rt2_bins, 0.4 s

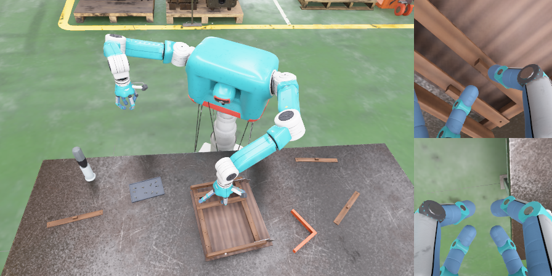R 443 -330 271, 0 0 -100, 92 -39 0, 26, tips 0 -20 123, 20 0 123, 0 20 123, -20 0 123. L 579 199 76, 0 0 -100, 78 62 0, 19, tips 0 16 123, 96 0 109, 0 -16 123, -92 0 112. Base. Camera 1127 331 1105, -61 -24 -76, -42 91 4

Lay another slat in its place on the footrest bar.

0 128 128 128 128 128 128 201 128 128 128 128 128 128 128 128 128 128 128 128 128 128 133 128 128 128 217 128 128 128 128 128 128 128 128 128 128 128 128 128 128 128
